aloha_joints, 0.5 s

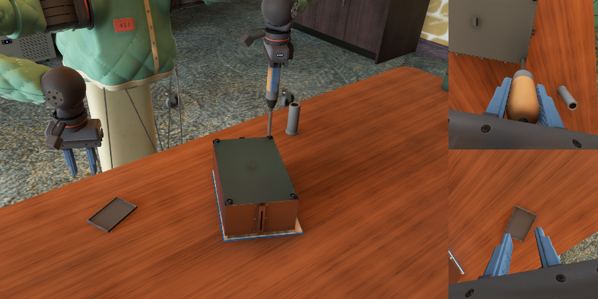R joints 113 67 -116 119 -85 81 77, 659 -378 210, -1 1 -100, -47 -88 -1, 34. L joints 107 46 -100 114 102 -87 -53, 693 156 297, -1 -1 -100, -87 50 1, 35. Torso joints 628. Camera 1476 -539 791, -68 46 -57, 56 83 0
[1.864, 0.800, -1.745, 1.996, 1.777, -1.514, -0.923, 0.32, 1.969, 1.173, -2.030, 2.075, -1.485, 1.416, 1.350, 0.31, 0.628]

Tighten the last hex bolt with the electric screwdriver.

[1.863, 0.809, -1.743, 1.999, 1.774, -1.514, -0.928, 0.23, 1.970, 1.173, -2.029, 2.075, -1.485, 1.416, 1.350, 0.31, 0.628]
